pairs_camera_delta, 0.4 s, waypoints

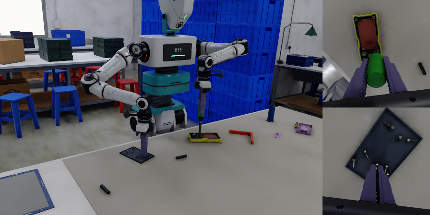R -82 221 1339, -3 95 31, 21 -30 93, 3. L 211 17 1465, -3 95 30, 8 30 -95, 32. Base. Camera 1401, 3 -95 -31

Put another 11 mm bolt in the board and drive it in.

R: position x=+16 y=-18 z=-8 rotation rx=+0.3 ry=-19.1 rz=-3.6 grip=+1 | L: position x=+0 y=-1 z=+0 rotation rx=+0.0 ry=+0.0 rz=+0.0 grip=-32 | base forward=+0 left=+0 turn_left=+0.0
